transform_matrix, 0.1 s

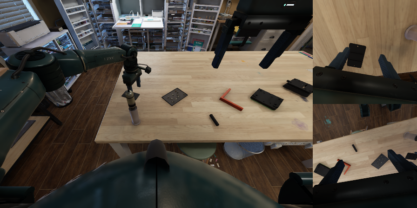R 362 -206 1134, 0 1 -100, 0 100 1, 110. L 594 122 851, 0 0 -100, -93 38 0, 74. Base. Head 0 48. Camera 108 -1 1265, 67 0 -74, 0 -100 0
right matrix: -1.000 0.003 0.000 0.362 0.003 1.000 0.006 -0.206 0.000 0.006 -1.000 1.134; gripper: 0.110
left matrix: -0.379 -0.925 0.000 0.594 -0.925 0.379 0.004 0.122 -0.004 0.001 -1.000 0.851; gripper: 0.074
base: 0.000 0.000 0.000
head: 0.001 0.839

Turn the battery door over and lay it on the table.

right matrix: -1.000 0.003 -0.001 0.362 0.003 1.000 0.004 -0.205 0.001 0.004 -1.000 1.134
left matrix: -0.379 -0.925 -0.001 0.595 -0.925 0.379 0.002 0.123 -0.002 0.001 -1.000 0.850
base: 0.025 0.027 0.000
head: 0.003 0.839
